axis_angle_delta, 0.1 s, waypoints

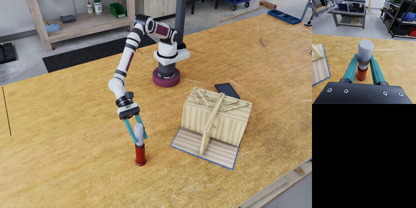R 462 -416 165, 88 -4 -48, -4 -100 0, 33. Camera 1007 -669 880, -64 38 -67, 50 86 1

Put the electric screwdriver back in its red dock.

position: 0.0 0.0 0.0; rotation: -0.80 0.47 0.38 0.2; gripper: 5.6
